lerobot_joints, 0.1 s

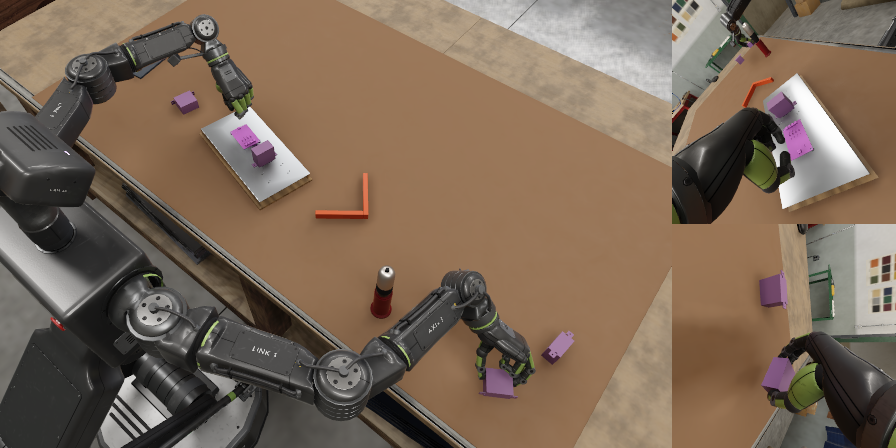R joints 88 73 -96 66 44 -83 45, 414 -713 819, -48 -30 -83, 54 -84 -1, 47, tips 16 14 124, 24 76 125, 6 76 125, -10 43 56, -21 42 51. L joints 92 30 -94 46 133 -87 -88, 575 190 843, -1 -5 -100, 21 98 -5, 5, tips 17 -33 106, 18 -62 108, 6 -44 74, -10 -40 66, -21 -39 60. Torso joints 275. Base. Camera -32 -666 1863, 42 35 -84, 64 -77 0
{"right_j1.pos": 88.0, "right_j2.pos": 72.9, "right_j3.pos": -95.8, "right_j4.pos": 66.0, "right_j5.pos": 43.5, "right_j6.pos": -83.2, "right_j7.pos": 44.8, "right_grip.pos": 49, "right_thumb_x.pos": 15.7, "right_thumb_y.pos": 14.1, "right_thumb_z.pos": 124.1, "right_index_x.pos": 23.9, "right_index_y.pos": 75.9, "right_index_z.pos": 125.2, "right_middle_x.pos": 6.4, "right_middle_y.pos": 75.9, "right_middle_z.pos": 125.1, "right_ring_x.pos": -10.0, "right_ring_y.pos": 43.4, "right_ring_z.pos": 55.8, "right_little_x.pos": -21.5, "right_little_y.pos": 41.5, "right_little_z.pos": 50.9, "left_j1.pos": 91.5, "left_j2.pos": 30.2, "left_j3.pos": -93.8, "left_j4.pos": 46.2, "left_j5.pos": 132.9, "left_j6.pos": -86.5, "left_j7.pos": -88.2, "left_grip.pos": 5, "left_thumb_x.pos": 17.0, "left_thumb_y.pos": -32.8, "left_thumb_z.pos": 105.9, "left_index_x.pos": 18.2, "left_index_y.pos": -61.6, "left_index_z.pos": 107.8, "left_middle_x.pos": 6.4, "left_middle_y.pos": -43.8, "left_middle_z.pos": 74.0, "left_ring_x.pos": -9.8, "left_ring_y.pos": -40.1, "left_ring_z.pos": 66.1, "left_little_x.pos": -21.4, "left_little_y.pos": -38.9, "left_little_z.pos": 59.6, "t1.pos": 275.2, "forward.pos": 0.0, "left.pos": 0.0, "turn_left.pos": 0.0}

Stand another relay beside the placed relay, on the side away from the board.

{"right_j1.pos": 92.4, "right_j2.pos": 74.0, "right_j3.pos": -92.5, "right_j4.pos": 69.4, "right_j5.pos": 44.9, "right_j6.pos": -88.9, "right_j7.pos": 41.0, "right_grip.pos": 34, "right_thumb_x.pos": 16.2, "right_thumb_y.pos": 27.1, "right_thumb_z.pos": 122.3, "right_index_x.pos": 23.1, "right_index_y.pos": 69.7, "right_index_z.pos": 124.3, "right_middle_x.pos": 6.2, "right_middle_y.pos": 69.2, "right_middle_z.pos": 123.3, "right_ring_x.pos": -10.2, "right_ring_y.pos": 43.7, "right_ring_z.pos": 55.6, "right_little_x.pos": -21.1, "right_little_y.pos": 41.5, "right_little_z.pos": 50.9, "left_j1.pos": 91.5, "left_j2.pos": 30.2, "left_j3.pos": -93.8, "left_j4.pos": 46.2, "left_j5.pos": 132.9, "left_j6.pos": -86.5, "left_j7.pos": -88.2, "left_grip.pos": 5, "left_thumb_x.pos": 17.0, "left_thumb_y.pos": -32.9, "left_thumb_z.pos": 106.0, "left_index_x.pos": 17.7, "left_index_y.pos": -61.0, "left_index_z.pos": 107.6, "left_middle_x.pos": 6.4, "left_middle_y.pos": -44.0, "left_middle_z.pos": 73.6, "left_ring_x.pos": -9.7, "left_ring_y.pos": -40.1, "left_ring_z.pos": 65.6, "left_little_x.pos": -21.3, "left_little_y.pos": -38.9, "left_little_z.pos": 59.3, "t1.pos": 275.3, "forward.pos": -0.1, "left.pos": 0.1, "turn_left.pos": 0.0}
